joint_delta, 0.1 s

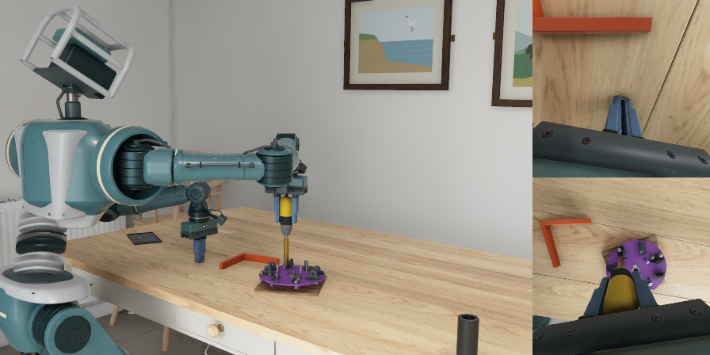R joints 88 45 -84 85 -92 94 16, 527 -258 172, 1 0 -100, 41 -91 0, 36. L joints 50 13 -60 85 48 -102 147, 462 41 12, 0 1 -100, -100 0 0, 4. Torso joints 346. Base. Camera -783 -1405 543, 72 68 -14, 68 -73 0

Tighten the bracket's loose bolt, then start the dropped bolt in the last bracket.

R493501498500497492499464 L500499500498500500499496 B500500500
